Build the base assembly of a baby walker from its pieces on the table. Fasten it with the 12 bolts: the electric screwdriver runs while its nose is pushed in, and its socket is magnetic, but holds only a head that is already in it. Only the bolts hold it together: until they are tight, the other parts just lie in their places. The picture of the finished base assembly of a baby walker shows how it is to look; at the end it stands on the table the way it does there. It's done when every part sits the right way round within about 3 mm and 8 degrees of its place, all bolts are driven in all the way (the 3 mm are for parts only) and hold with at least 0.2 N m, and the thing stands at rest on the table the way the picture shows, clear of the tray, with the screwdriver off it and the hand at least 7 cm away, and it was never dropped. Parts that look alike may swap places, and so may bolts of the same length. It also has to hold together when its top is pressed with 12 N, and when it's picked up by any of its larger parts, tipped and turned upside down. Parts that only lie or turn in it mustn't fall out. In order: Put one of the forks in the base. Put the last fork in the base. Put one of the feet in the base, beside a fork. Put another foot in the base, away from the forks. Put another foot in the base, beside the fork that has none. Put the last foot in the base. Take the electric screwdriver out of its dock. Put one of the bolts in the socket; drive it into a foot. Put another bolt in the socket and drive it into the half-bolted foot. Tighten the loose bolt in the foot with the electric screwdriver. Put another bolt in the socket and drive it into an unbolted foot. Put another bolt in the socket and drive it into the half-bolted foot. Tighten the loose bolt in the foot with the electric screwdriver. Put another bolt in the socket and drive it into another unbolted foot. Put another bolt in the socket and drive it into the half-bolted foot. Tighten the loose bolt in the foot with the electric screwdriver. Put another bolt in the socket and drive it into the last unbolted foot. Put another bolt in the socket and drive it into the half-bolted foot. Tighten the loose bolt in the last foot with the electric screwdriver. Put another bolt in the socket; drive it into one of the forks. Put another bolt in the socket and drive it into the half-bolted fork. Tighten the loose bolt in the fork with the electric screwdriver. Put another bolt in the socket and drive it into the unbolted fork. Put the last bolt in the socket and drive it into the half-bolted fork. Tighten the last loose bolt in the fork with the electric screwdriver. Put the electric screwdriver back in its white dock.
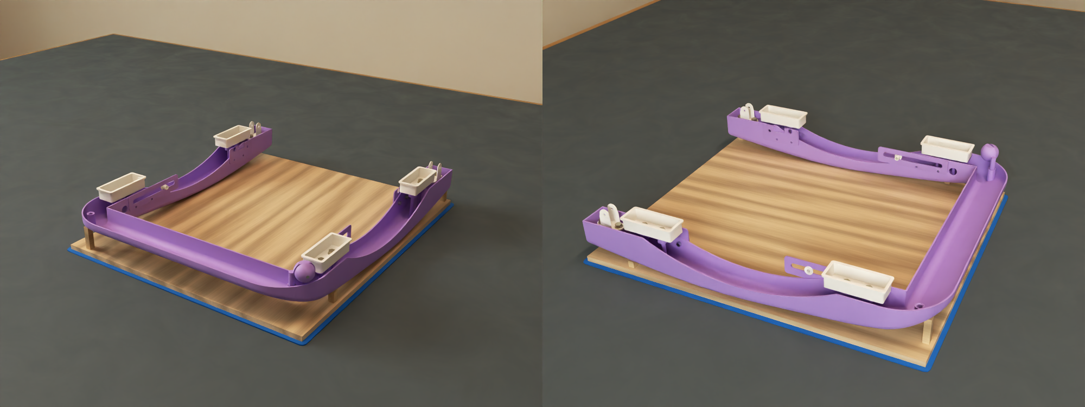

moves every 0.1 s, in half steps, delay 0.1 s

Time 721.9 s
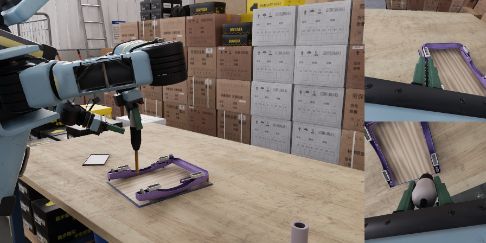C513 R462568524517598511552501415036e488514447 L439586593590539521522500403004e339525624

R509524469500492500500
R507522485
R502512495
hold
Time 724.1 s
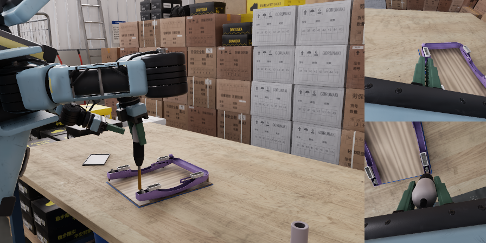C513 R463577517517598512556501417036e488518441 L439587594590539521522500403004e339525625

R500510500
R499506498
R499502498
hold
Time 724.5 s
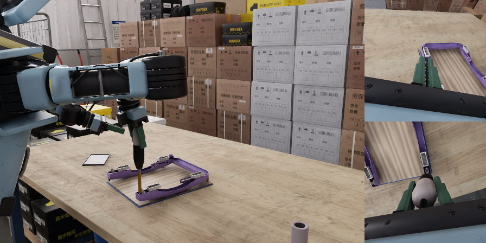C513 R463579517517598512556501417036e488519441 L439586594590539521522500403004e339525625

R500500500
hold
hold
hold
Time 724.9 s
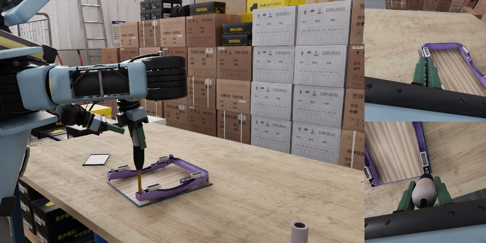C513 R464580517517598512556501417036e488519441 L439586594590539521522500403004e339525625

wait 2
R498498501
R498500501
R498502501
R499502498
